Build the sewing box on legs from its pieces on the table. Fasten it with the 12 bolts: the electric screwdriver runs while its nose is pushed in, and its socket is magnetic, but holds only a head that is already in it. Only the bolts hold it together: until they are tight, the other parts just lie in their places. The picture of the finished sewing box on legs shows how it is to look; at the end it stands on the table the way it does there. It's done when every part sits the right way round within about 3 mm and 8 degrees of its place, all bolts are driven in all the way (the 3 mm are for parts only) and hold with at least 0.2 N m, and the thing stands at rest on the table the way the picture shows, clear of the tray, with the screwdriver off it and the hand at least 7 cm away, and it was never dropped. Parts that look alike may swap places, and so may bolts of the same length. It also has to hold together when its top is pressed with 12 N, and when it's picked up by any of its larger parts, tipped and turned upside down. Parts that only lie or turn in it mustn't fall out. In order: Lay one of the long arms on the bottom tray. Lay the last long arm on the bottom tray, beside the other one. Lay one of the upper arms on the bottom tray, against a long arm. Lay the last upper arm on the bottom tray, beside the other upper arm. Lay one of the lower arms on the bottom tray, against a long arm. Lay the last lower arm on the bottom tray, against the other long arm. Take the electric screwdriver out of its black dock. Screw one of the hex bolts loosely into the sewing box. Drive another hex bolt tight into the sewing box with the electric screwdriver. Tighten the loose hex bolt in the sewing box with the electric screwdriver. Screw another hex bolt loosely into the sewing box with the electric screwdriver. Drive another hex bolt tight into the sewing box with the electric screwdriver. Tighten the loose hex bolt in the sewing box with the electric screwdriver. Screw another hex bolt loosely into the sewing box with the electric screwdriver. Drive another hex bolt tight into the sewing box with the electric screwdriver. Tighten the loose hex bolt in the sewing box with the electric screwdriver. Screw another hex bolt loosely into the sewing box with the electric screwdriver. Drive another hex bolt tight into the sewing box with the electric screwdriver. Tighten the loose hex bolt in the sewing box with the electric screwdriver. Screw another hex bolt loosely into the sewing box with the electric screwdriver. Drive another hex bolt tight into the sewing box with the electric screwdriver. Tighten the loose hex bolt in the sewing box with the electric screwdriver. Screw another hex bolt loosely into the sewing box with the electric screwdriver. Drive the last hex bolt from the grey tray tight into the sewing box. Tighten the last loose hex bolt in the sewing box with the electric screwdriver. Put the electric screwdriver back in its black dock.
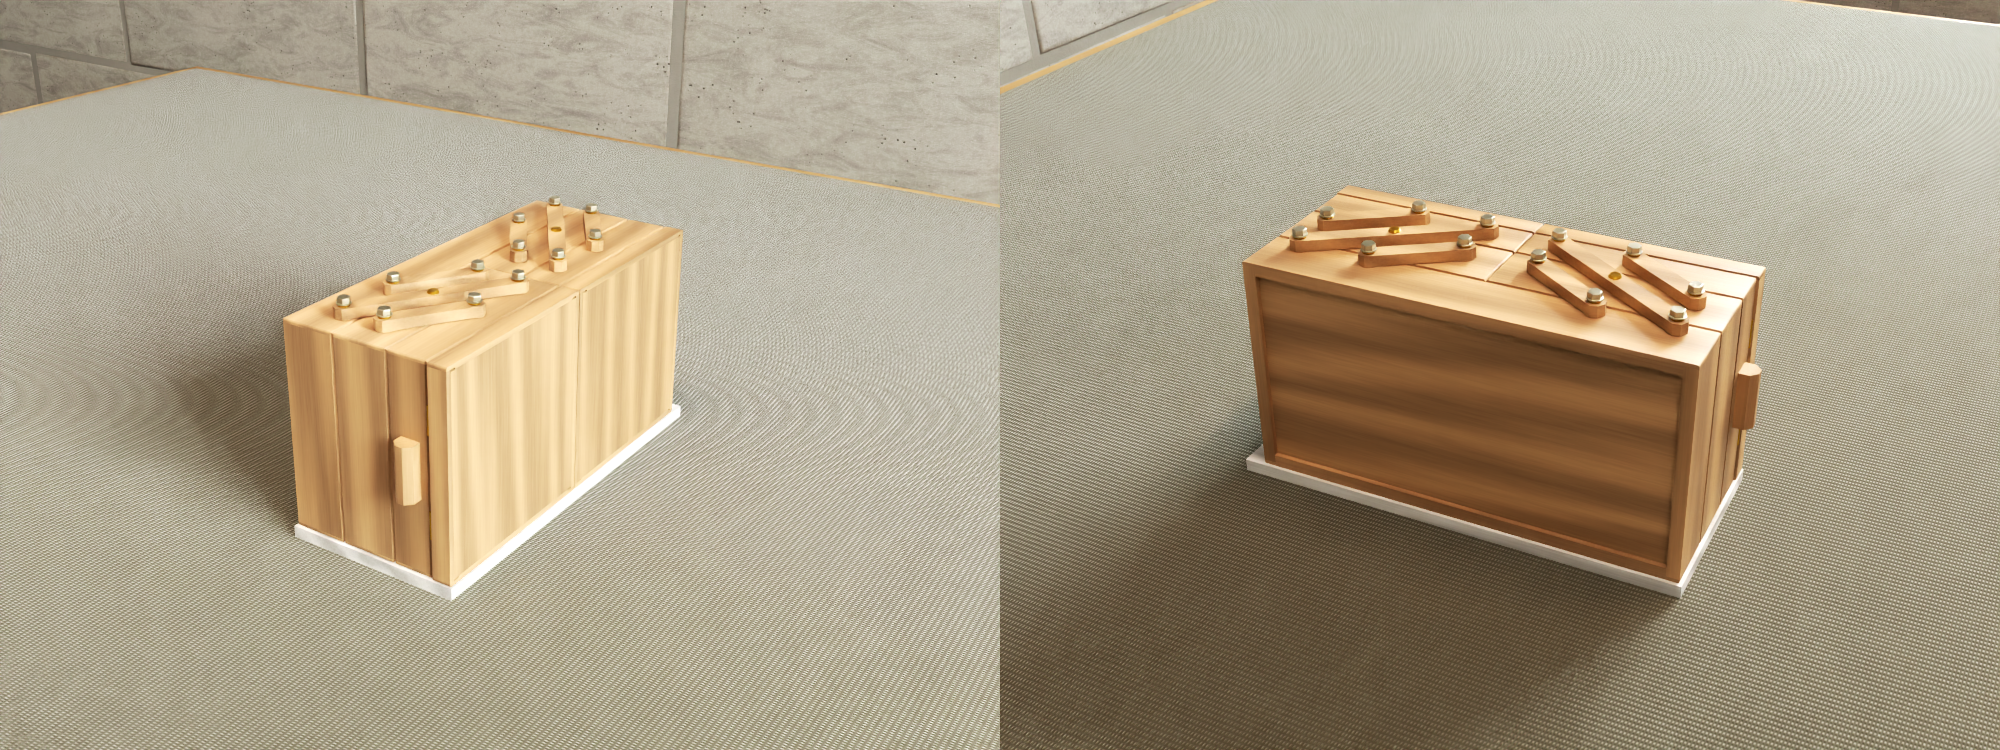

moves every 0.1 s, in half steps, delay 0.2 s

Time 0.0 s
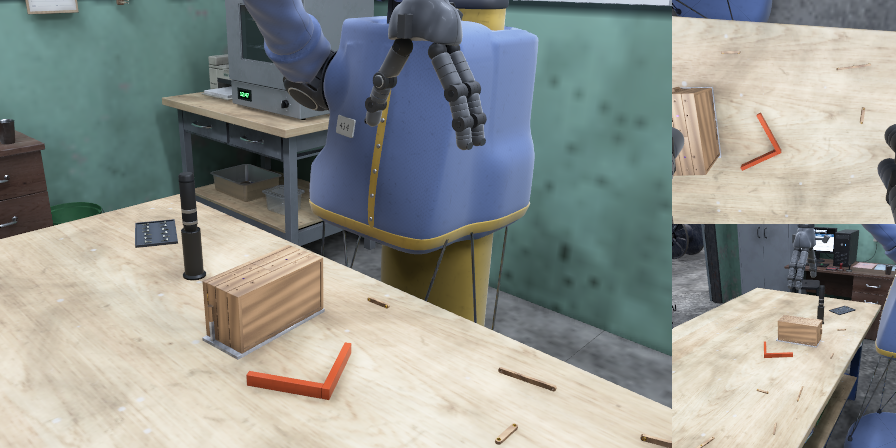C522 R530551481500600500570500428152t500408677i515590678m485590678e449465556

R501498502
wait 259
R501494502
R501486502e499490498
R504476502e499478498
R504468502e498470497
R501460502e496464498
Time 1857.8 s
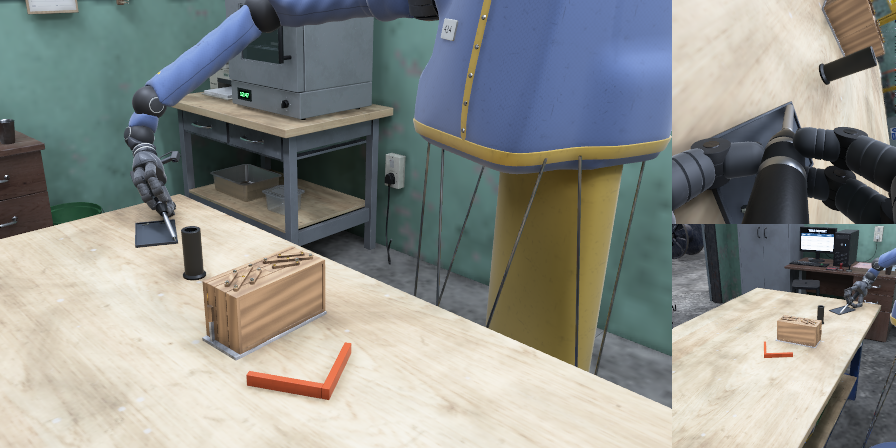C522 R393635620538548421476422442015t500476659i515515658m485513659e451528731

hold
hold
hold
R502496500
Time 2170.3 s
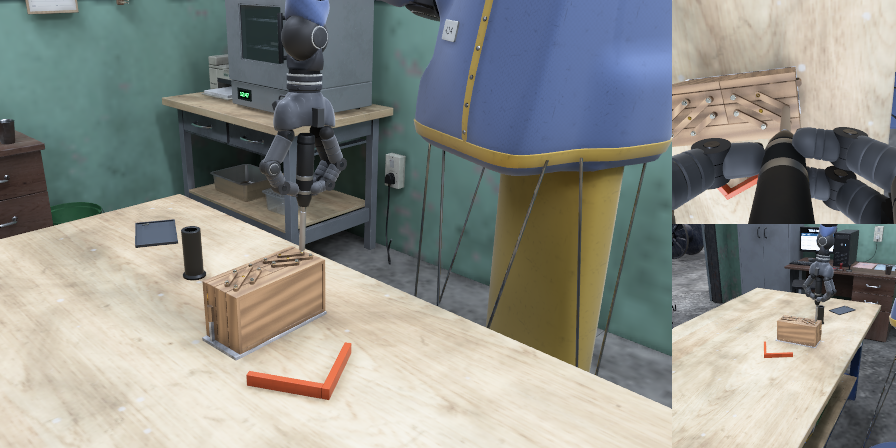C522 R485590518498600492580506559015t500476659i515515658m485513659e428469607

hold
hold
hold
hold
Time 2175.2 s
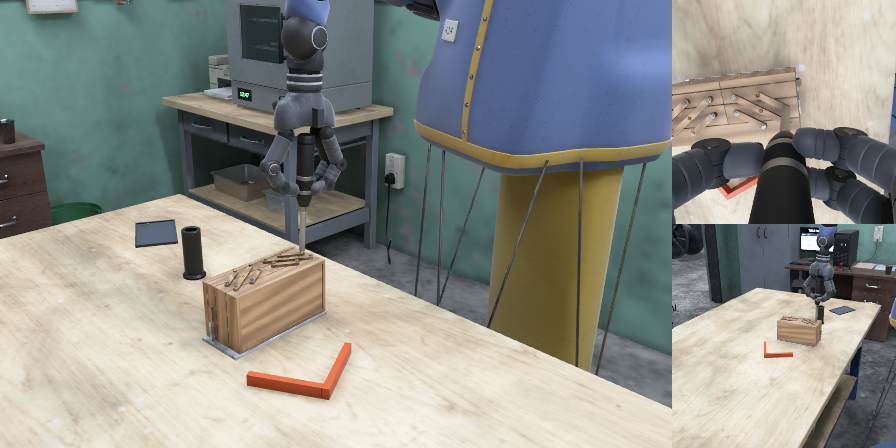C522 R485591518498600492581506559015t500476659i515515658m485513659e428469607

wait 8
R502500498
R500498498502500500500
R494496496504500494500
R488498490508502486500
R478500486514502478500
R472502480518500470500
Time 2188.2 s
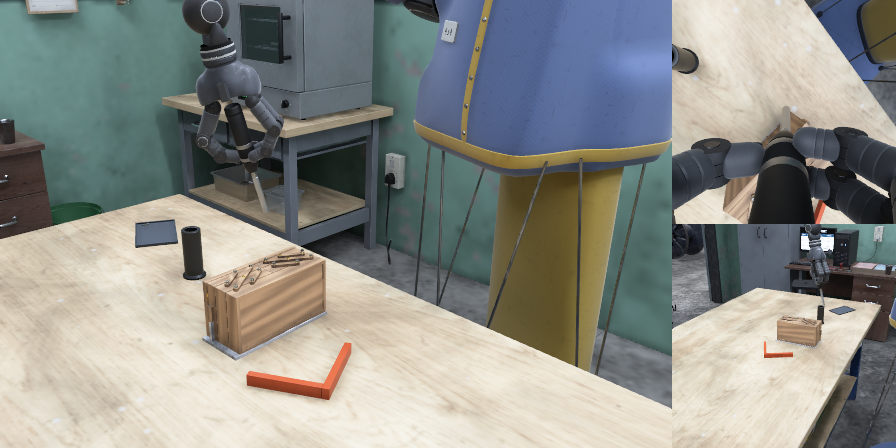C522 R457579535520598508598481490015t500476659i515515658m485514660e427460631

R459492549506536510500e509468546
R459492549508536508500
R457494551506536508500
R455496551506536508500e501504552
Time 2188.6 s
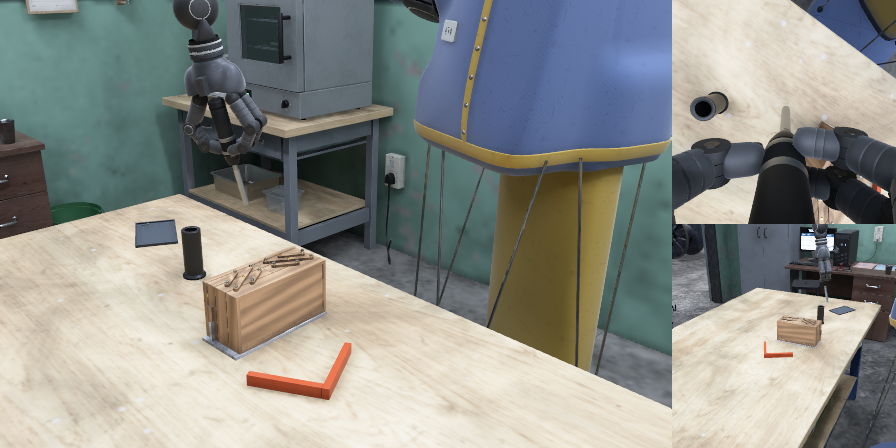C522 R447579548515599507591489460015t500476659i515515658m485514660e428455642

R457496551506534508500
R459494549506534510500
R459494549506536510500t500511495
R459496549506536508500e501504546
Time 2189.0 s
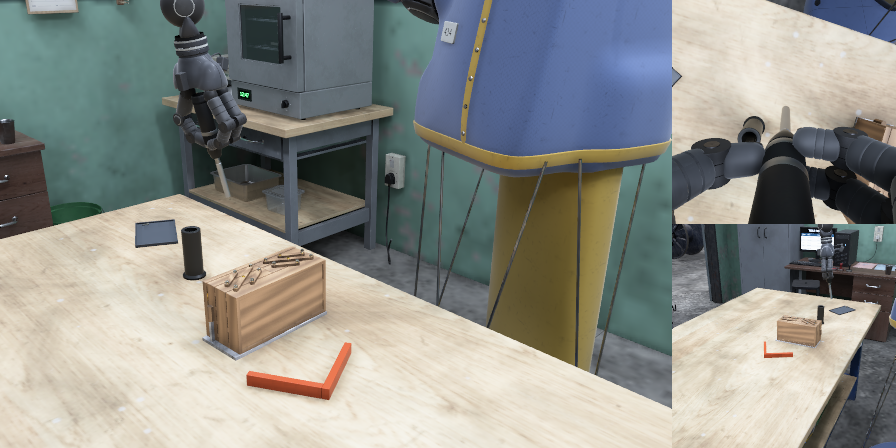C522 R438579558512599507580495440015t500476659i515515658m485514660e429456654

R459496549506536508500e507494542
R459494549504536508500e515474534
R459494547504536508500e515478534
R457492547504536508500
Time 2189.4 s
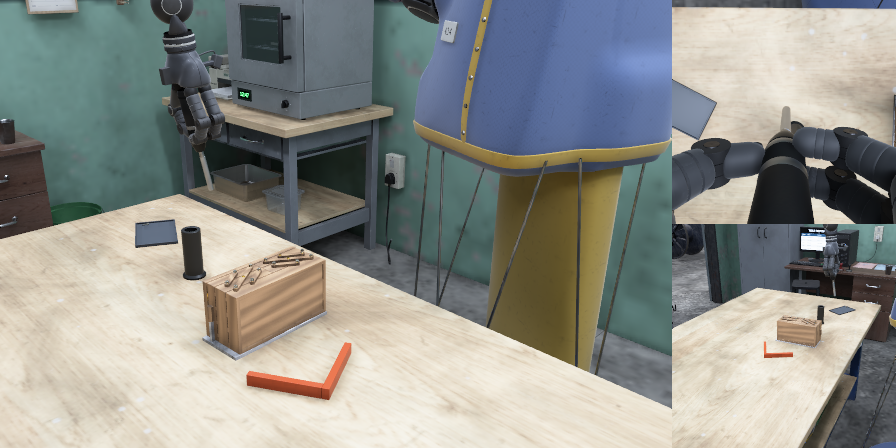C522 R428579569509599508560501420015t500476659i515515658m485514660e431454663

R457496549504536508500
R457496549504536508500e505508540
R459496549504536508500
R459494549504536508500
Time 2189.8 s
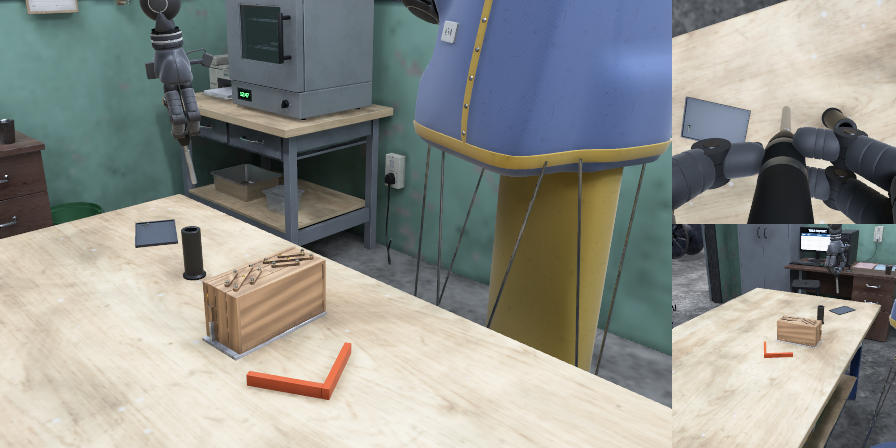C522 R418579580506599508536506407015t500476659i515515658m485514660e432454672

R459496549504536506500e503510536
R457496549504536506500
R457496549504536508500
R459496549502536508500
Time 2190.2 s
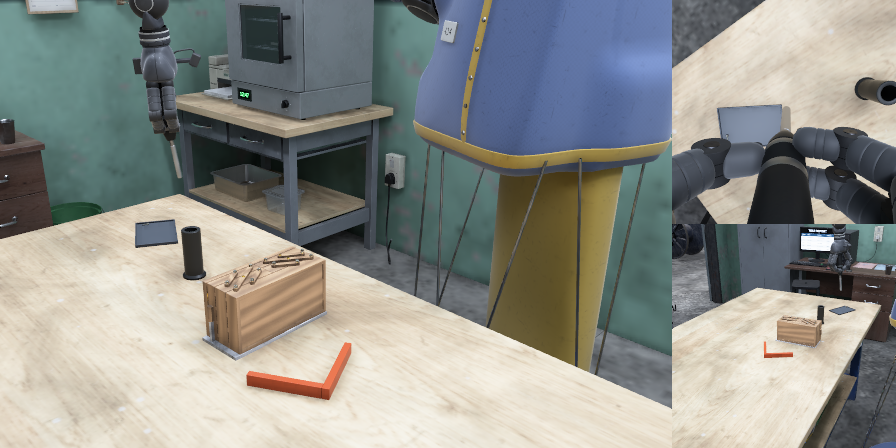C522 R408578591504599509508509401015t500476659i515515658m485514660e434456681

R459494547502536506500e507512534
R457494549502536506500
R459496549502536506500
R461498549502538506500e506512528
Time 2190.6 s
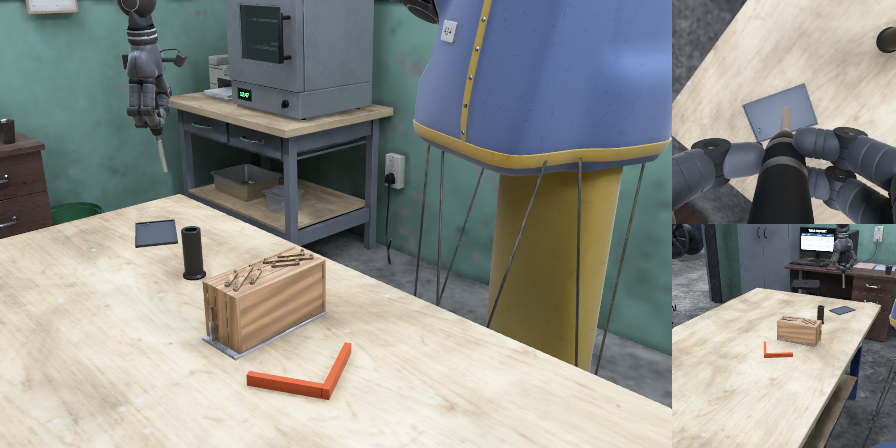C522 R398578602502599510480510402015t500476659i515515659m485514660e435458689

R461502545502536506500
R463506539502536506500
R469512536502536506500
R474518532502536506500
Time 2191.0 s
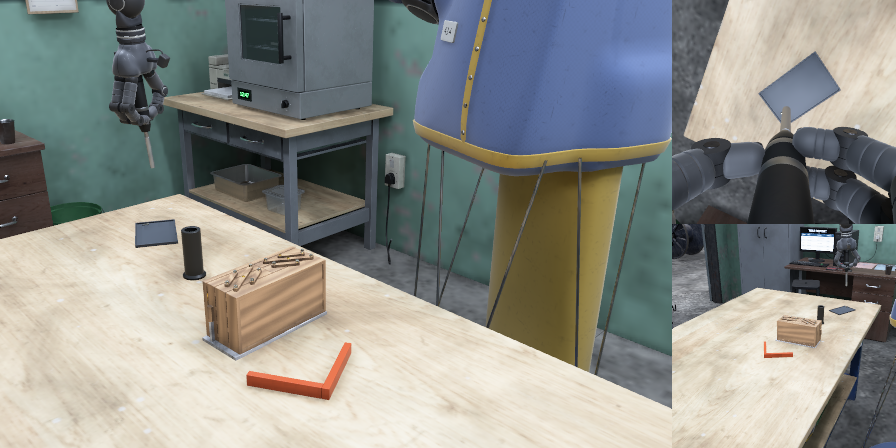C522 R389580613502599510454510412015t500476659i515515658m485514660e437461695

R478524528500538506500e498524514
R482530524500538506500
R488536520500536506500
R494548514500536506500
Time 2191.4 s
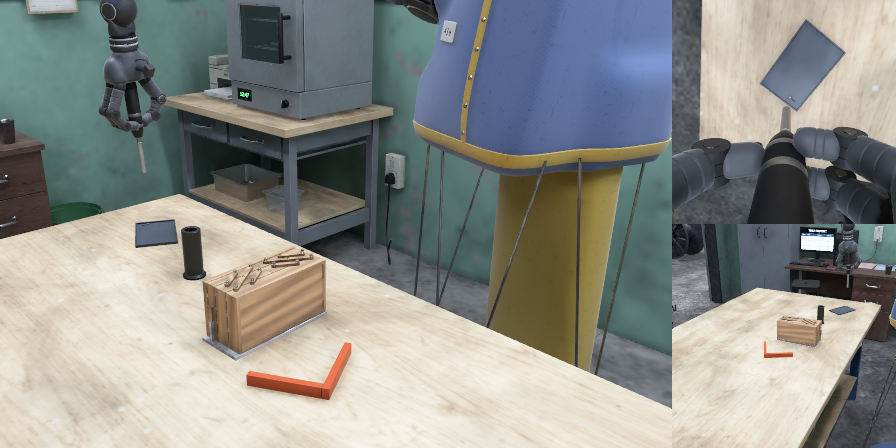C522 R383586619501599510430508429015t500476659i515515658m485514660e436466698

R498554510500536506500
R502560504500536504500e488538500
R502560500498536504500
R504560500498534504500
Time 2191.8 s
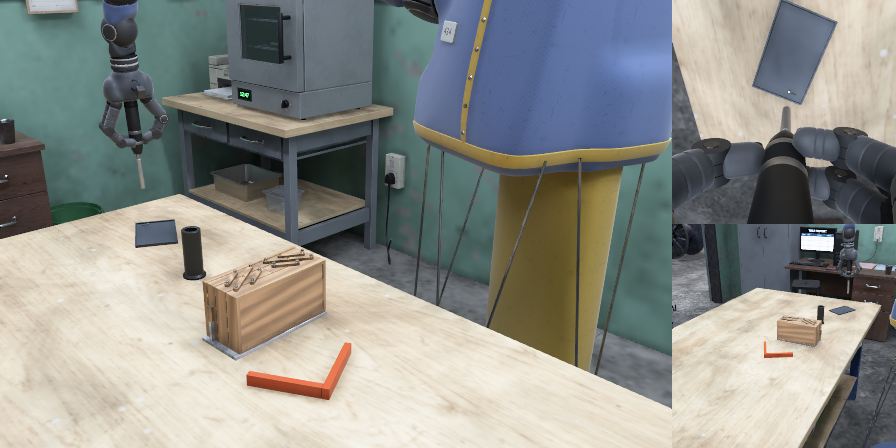C522 R382599621501599510413506451015t500476659i515515658m485514660e434474699

R506556502498532504500
R506542500498524504500
R504524500498516504500
R504508498
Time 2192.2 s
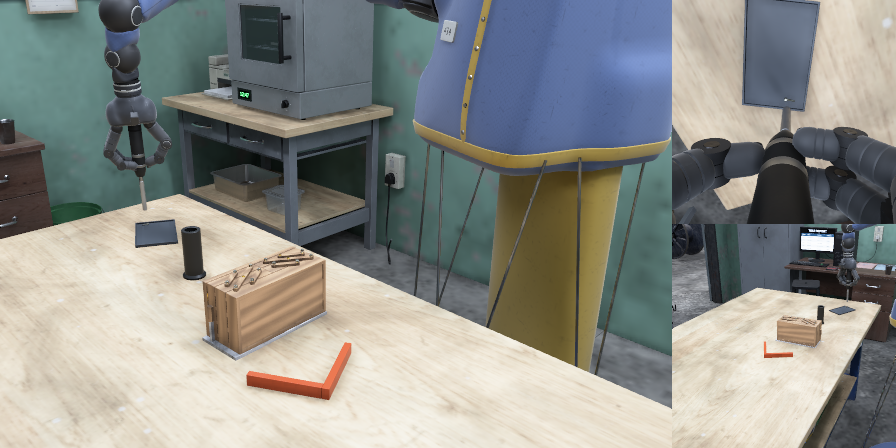C522 R382612622501600509404503472015t500476659i515515658m485514660e432482699

hold
R504494498500500500500
hold
hold
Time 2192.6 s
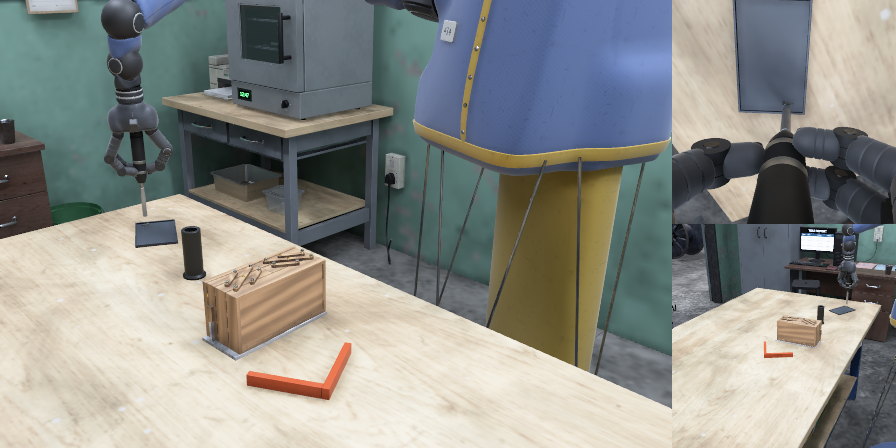C522 R382613622500600508403502476015t500476659i515515658m485513660e432483700

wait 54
Ri500490495
hold
hold
hold
hold
hold
hold
hold
hold
hold
hold
hold
hold
hold
hold
hold
hold
hold
hold
hold
hold
hold
hold
hold
hold
hold
hold
hold
hold
hold
hold
hold
hold
hold
hold
hold
hold
hold
R506504498
R508516496
R508520496
R506514498
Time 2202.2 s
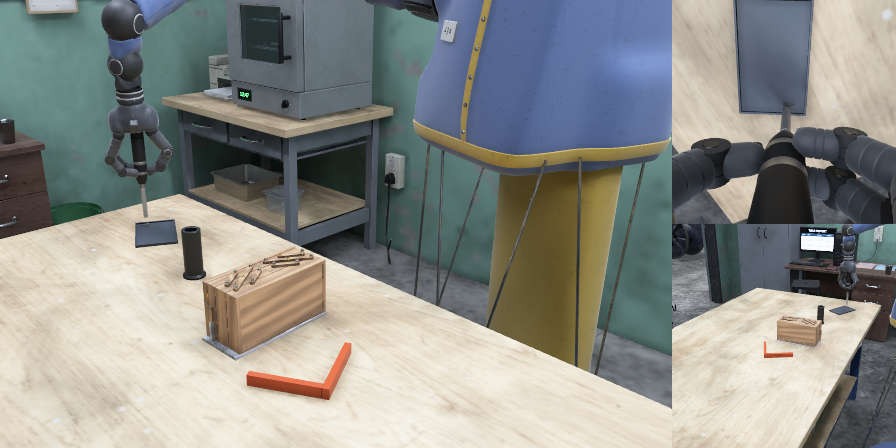C522 R383615621500600508403502475015t500476659i515515659m485513660e432484700

R504506498
R504502498
R506500496500494500500
R508500494500488500500
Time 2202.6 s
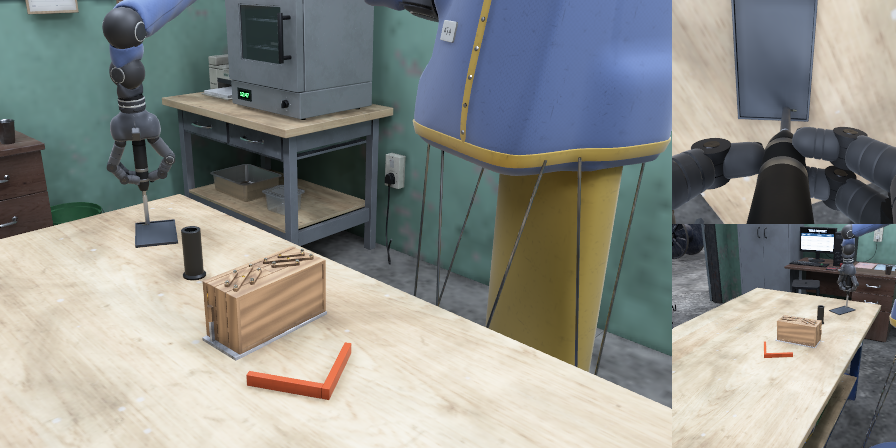C522 R383618621500600508403502475015t500476659i515515658m485513660e431486699

R512498492500478500500
R514498488500468500500m500490495
R516498486500464500500
R516498484500464500500
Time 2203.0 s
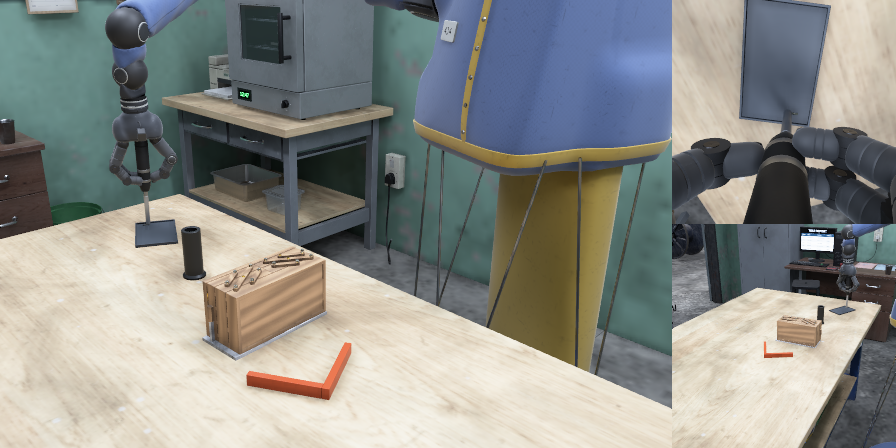C522 R385618619499600508410502457015t500476659i515515659m485513659e431485699

R516498484500462500500
R516498486500462500500e498494490
R516498486500464498500i500490494
R516498486500464498500
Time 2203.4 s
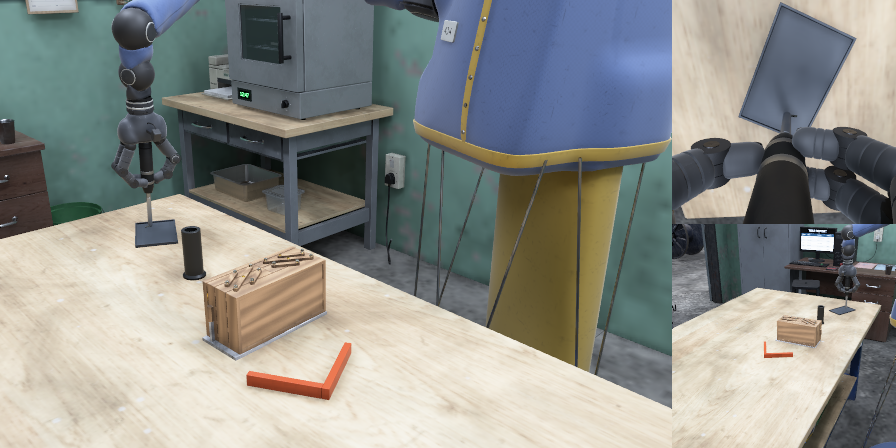C522 R388618617496600508423502436015t500476659i515515659m485513659e431484697

R516498486500462500500
R516498486500462500500
R516496488500464498500m500491496e498512504
R514498488500464498500e500524510
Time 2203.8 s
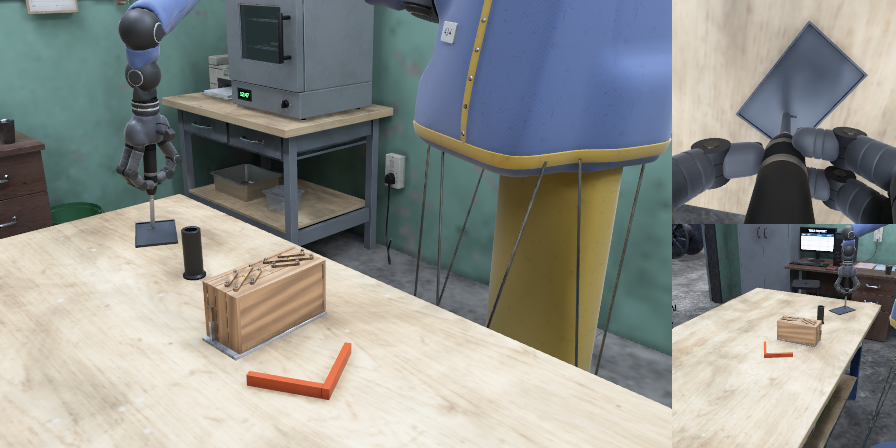C522 R391618613494600508447503415015t500476659i515515659m485513659e431483696

R514498488500462500500
R514498488500462500500
R514496486500462500500t500512495
R514498486500464500500
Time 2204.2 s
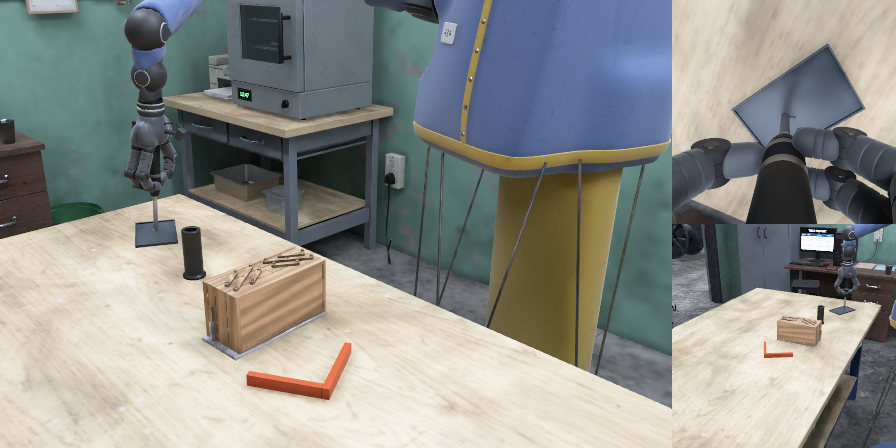C522 R393618611492600506473504404015t500476659i515515659m485513659e431485697

R514498488500464498500
R516498488500462498500e500520512
R516498488500462500500
R514498488500464500500
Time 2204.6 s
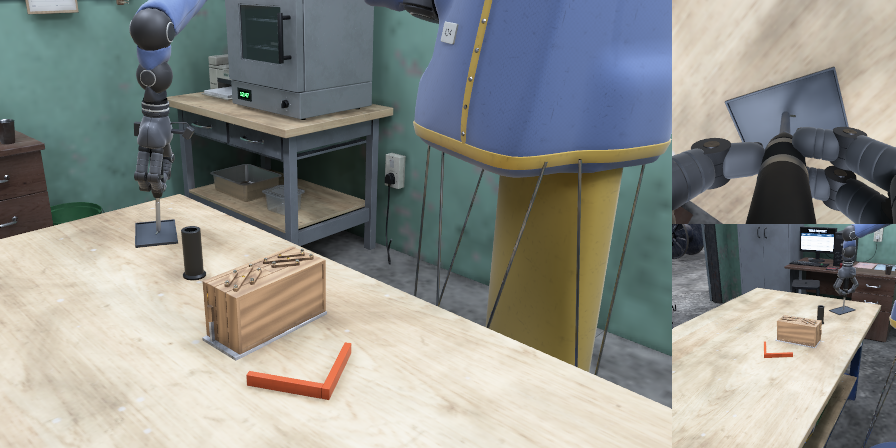C522 R396618609492600504498504400015t500476659i515515659m485513659e431486698

R514498488500464500500
R514498488500462498500
R514498488500462498500
R514498488500464500500
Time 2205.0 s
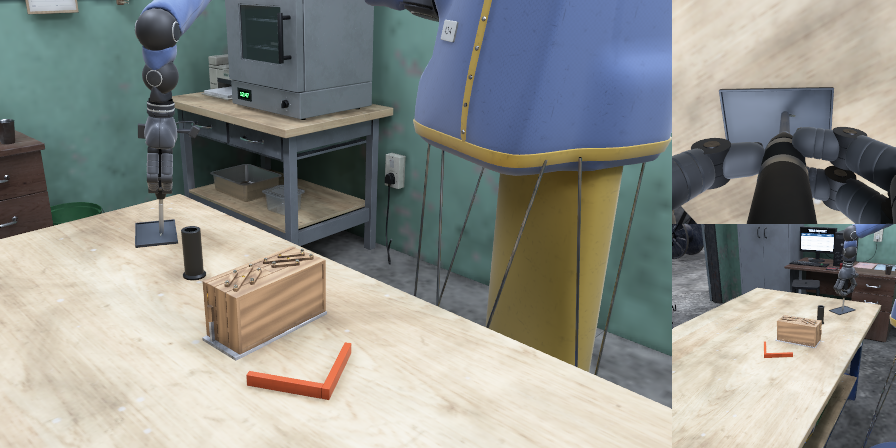C522 R398618606491600502526505404015t500476659i515515659m485513659e431486698

R512498488500464500500m500491496
R514498486500462498500i500490493
R514498486500462498500
R514498486500464500500e502522510
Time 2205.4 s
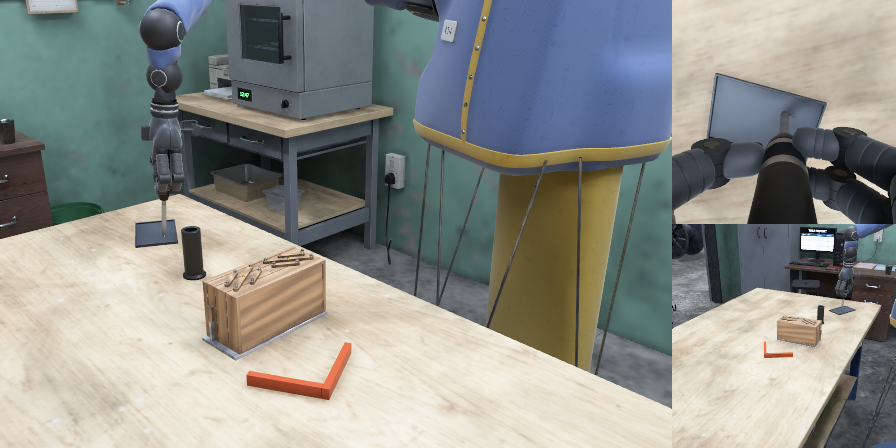C522 R401618604491600500552505415015t500476659i515515659m485513659e431486698

R512498488500468500500
R510498492500472498500m500492497
R512496488500480498500
R516498486500488500500
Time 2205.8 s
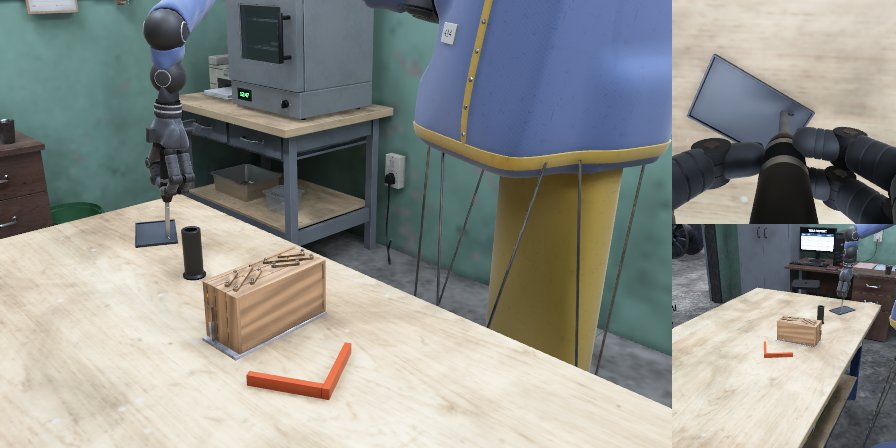C522 R403618601491600498573505432015t500476659i515515658m485513659e431488699

R514498490
hold
R504498498
hold
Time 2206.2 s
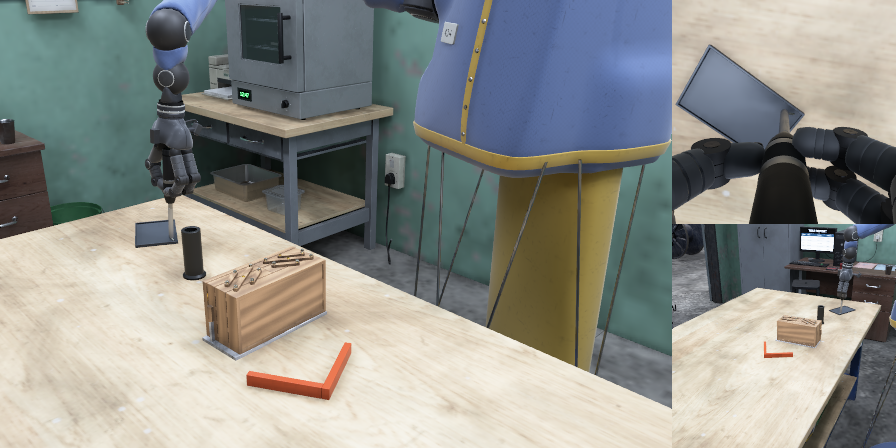C522 R405618600491600498575505435015t500476659i515515658m485513659e431488698

hold
hold
hold
hold
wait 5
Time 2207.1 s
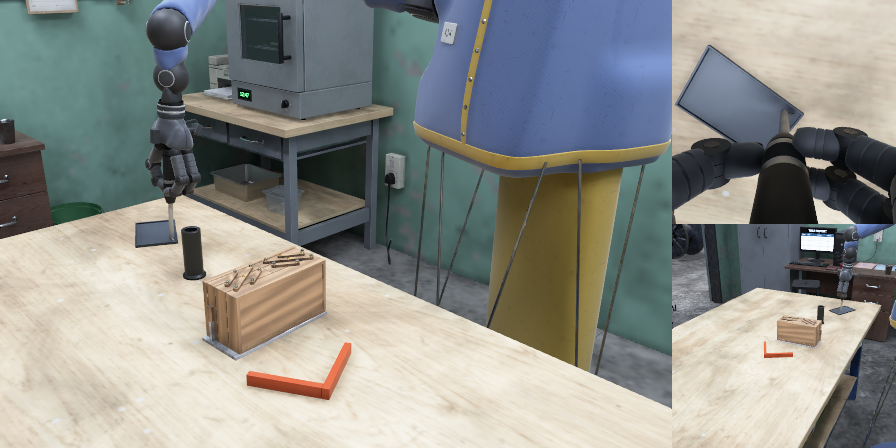C522 R405618600491600498575505434015t500476659i515515658m485513659e431488698

hold
hold
hold
Ri500489493
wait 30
Ri500489492
Rm500493497
hold
hold
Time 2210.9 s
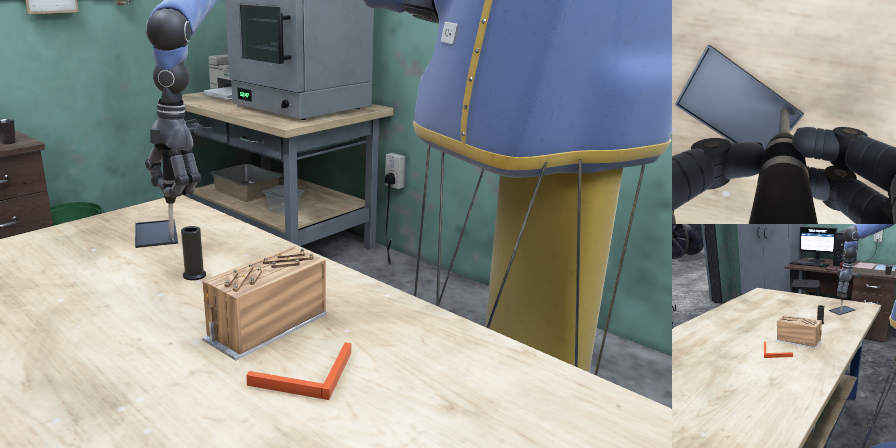C522 R405618600491600498575505434015t500476659i515515658m485513659e431488698

hold
hold
Rm500492497
hold
hold
hold
hold
hold
hold
hold
hold
Rm500492498
hold
hold
Rm500493498
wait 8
R506498500
R508498498
R510496498
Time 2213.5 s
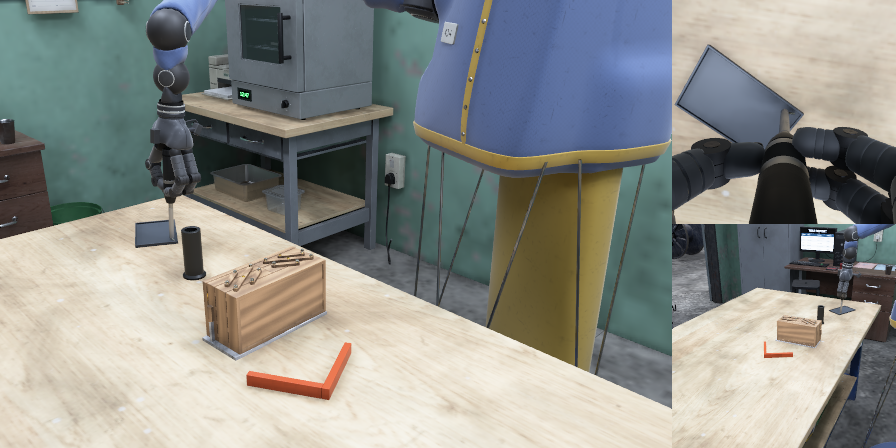C522 R405618600491600497575505434015t500476659i515515658m485513659e431488698

R510494498
R508490498
R504484498i500488492
R502484502496508496500
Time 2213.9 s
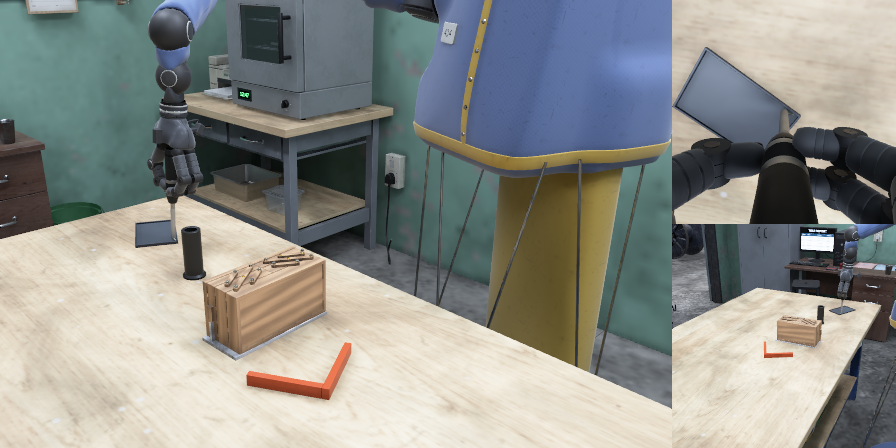C522 R407618600491600498575505434015t500476659i515515658m485513659e431488698

R500488506494516494500
R496494510492522494500
R494496510490528494500
R496496512488532492500
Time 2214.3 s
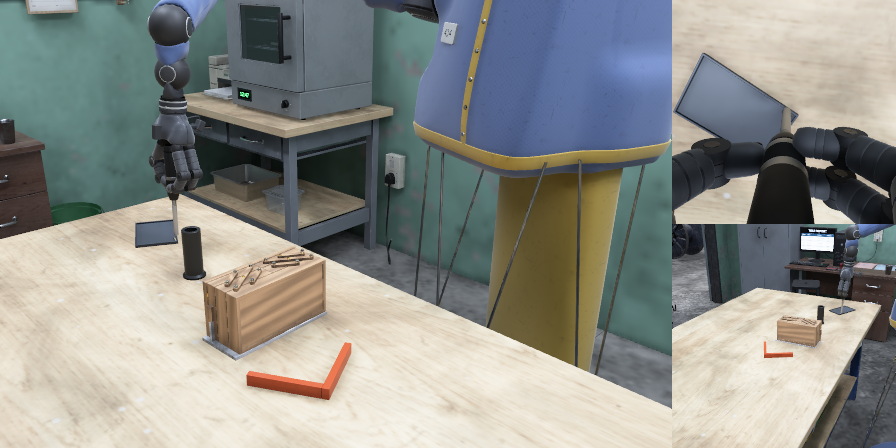C522 R406616600494600495570501429015t500476659i515515658m485514660e433489703

R496496514488534490500
R496496512488534490500
R496498512490534488500
R494498512490532488500e516516530
